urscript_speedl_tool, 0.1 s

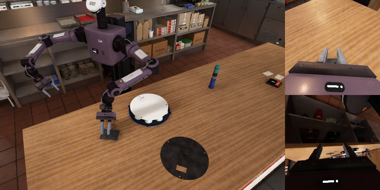R -683 857 1062, 66 70 -27, 50 -14 86, 70. L -221 850 674, -4 65 -76, -98 14 16, 30. Base. Camera 928, 0 64 77, 100 0 0

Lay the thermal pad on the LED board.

speedl(in_tool([0.000, 0.000, 0.000, 0.00, 0.00, 0.00]), a=5) # right
rq_move(93) # right
speedl(in_tool([-0.019, -0.232, 0.053, 0.40, 0.09, -0.33]), a=5) # left
rq_move(176) # left
set_base([0.000, 0.000, 0.00])
